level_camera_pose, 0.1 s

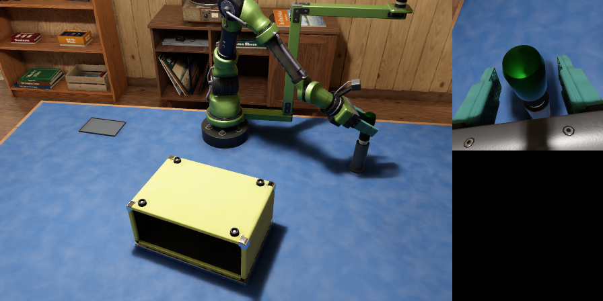R 409 642 953, 85 53 3, 4 0 -100, 64. Camera 814, -1 61 79, 100 1 0
R602660488585553503504500400064

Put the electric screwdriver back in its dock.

hold
